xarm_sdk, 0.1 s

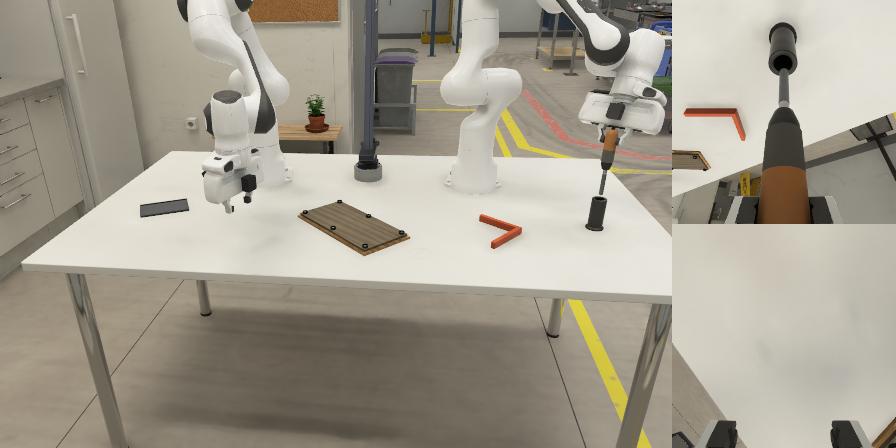R 570 -290 890, 0 0 -100, -93 38 0, 60. L 364 670 1017, 37 -30 -88, 64 77 1, 30. Camera 1842 161 1439, -90 -14 -42, -14 99 -3
right.set_servo_cartesian([569.6, -290.3, 890.2, 179.9, -0.3, -112.3])
right.set_gripper_position(633)
left.set_servo_cartesian([363.5, 670.1, 1016.7, 179.6, 28.4, 140.1])
left.set_gripper_position(320)

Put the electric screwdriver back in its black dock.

right.set_servo_cartesian([569.6, -290.4, 890.2, 179.9, -0.3, -112.3])
left.set_servo_cartesian([362.5, 670.7, 987.0, 179.6, 28.4, 140.3])
left.set_gripper_position(0)
